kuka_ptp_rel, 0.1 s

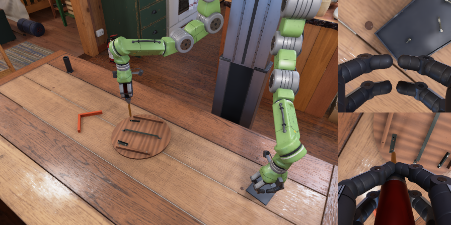R joints 29 -16 69 50 49 -129 -21, 453 -394 954, 3 4 -100, 79 62 5, 0, tips 20 -5 145, 18 6 145, -18 8 145, -18 -11 146. L joints 22 -1 47 40 37 -103 -41, 503 344 834, 3 -9 -100, -63 77 -9, 5, tips 18 11 131, 18 -10 130, -18 -10 131, -18 10 131. Torso joints 818. Base. Camera 1129 320 1710, -61 -41 -68, -56 83 0

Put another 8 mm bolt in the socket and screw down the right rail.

R: PTP_REL {A1 0.25, A2 0.17, A3 -0.41, A4 -0.01, A5 -0.25, A6 0.39, A7 -0.51}
L: PTP_REL {A1 -0.14, A2 0.06, A3 -0.40, A4 0.25, A5 -1.28, A6 0.64, A7 -0.88}
L: GRIP(4.7)
